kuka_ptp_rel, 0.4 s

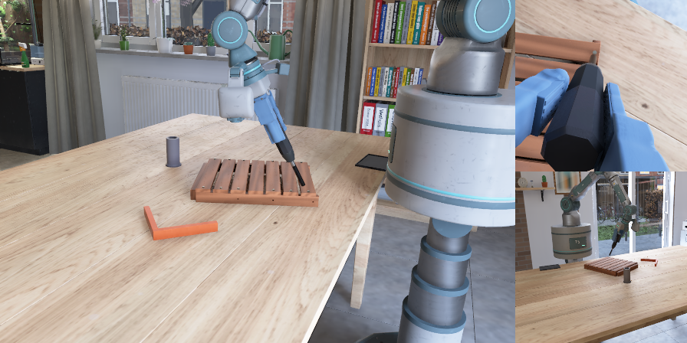R joints -32 46 103 1 57 18, 396 236 175, -39 -21 -90, -25 96 -12, 29. Torso joints 285. Base. Camera 65 1122 405, 37 -87 -32, -92 -40 3

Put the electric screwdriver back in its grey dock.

PTP_REL {A1 0.02, A2 -0.05, A3 -0.48, A4 -0.02, A5 0.73, A6 -0.02}
GRIP(0.0)
